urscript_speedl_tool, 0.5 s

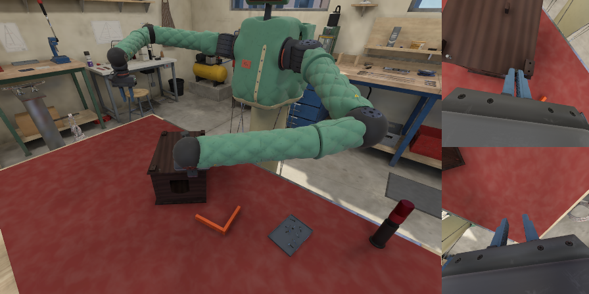R -490 392 1027, 1 100 0, -100 1 -8, 30. L -93 482 566, -5 79 62, 100 0 8, 6. Base. Camera 1434, 1 56 83, 100 -1 0

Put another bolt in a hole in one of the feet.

speedl(in_tool([0.000, 0.000, 0.000, 0.00, 0.00, 0.00]), a=5) # right
rq_move(185) # right
speedl(in_tool([0.009, 0.001, -0.012, 0.00, 0.00, 0.00]), a=5) # left
rq_move(206) # left
set_base([0.000, 0.000, 0.000])
